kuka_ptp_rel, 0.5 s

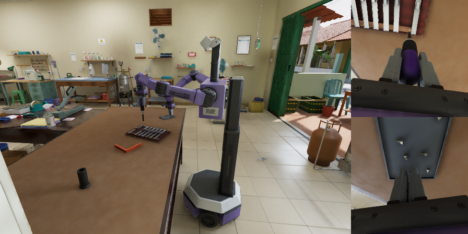R joints 117 41 38 100 82 76 -41, 492 -279 28, -6 -16 -98, 92 -39 0, 7. L joints 103 15 85 57 -40 -116 -21, 619 92 225, 0 -1 -100, 98 -21 1, 30. Torso joints 682. Base. Camera -65 1325 581, 29 -90 -33, -95 -30 0

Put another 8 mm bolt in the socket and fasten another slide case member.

R: PTP_REL {A1 -1.60, A2 -1.70, A3 1.18, A4 -1.70, A5 1.04, A6 0.16, A7 0.44}
R: GRIP(8.3)
L: GRIP(0.0)
